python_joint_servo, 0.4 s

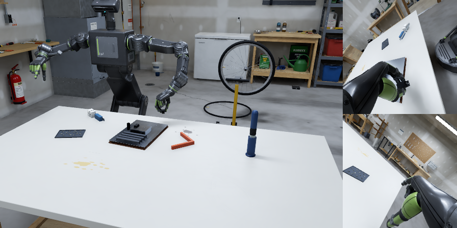R joints 43 61 -37 122 45 -60 37, 520 -238 1018, 33 9 -94, 91 24 34, 72, tips 15 -12 123, 15 106 123, 6 43 75, -10 40 66, -21 39 59. L joints 69 82 -94 72 136 -62 -94, 391 501 847, 0 0 -100, -44 90 0, 12, tips 14 -31 124, 24 -58 125, 6 -59 125, -11 -43 56, -22 -42 51. Torso joints 427. Base. Camera 2001 1032 1476, -89 -27 -36, -29 96 0
right.servo_j([0.754, 1.071, -0.652, 2.123, 0.783, -1.053, 0.643])
right.gripper.move(0.072)
right.move_thumb(0.015, -0.012, 0.123)
right.move_index(0.015, 0.106, 0.123)
right.move_middle(0.006, 0.043, 0.075)
right.move_ring(-0.010, 0.040, 0.066)
right.move_little(-0.021, 0.039, 0.059)
left.servo_j([1.207, 1.436, -1.642, 1.264, 2.381, -1.076, -1.639])
left.gripper.move(0.012)
left.move_thumb(0.014, -0.031, 0.124)
left.move_index(0.024, -0.058, 0.125)
left.move_middle(0.006, -0.059, 0.125)
left.move_ring(-0.011, -0.043, 0.056)
left.move_little(-0.022, -0.042, 0.051)
torso.move(0.427)
base.move(0.000, 0.000, 0.000)

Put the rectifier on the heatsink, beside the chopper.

right.move_middle(0.006, 0.043, 0.074)
left.servo_j([1.204, 1.470, -1.634, 1.369, 2.321, -0.848, -1.330])
left.gripper.move(0.000)
left.move_thumb(0.015, -0.041, 0.121)
left.move_index(0.023, -0.053, 0.124)
left.move_middle(0.006, -0.055, 0.123)
left.move_little(-0.021, -0.042, 0.051)
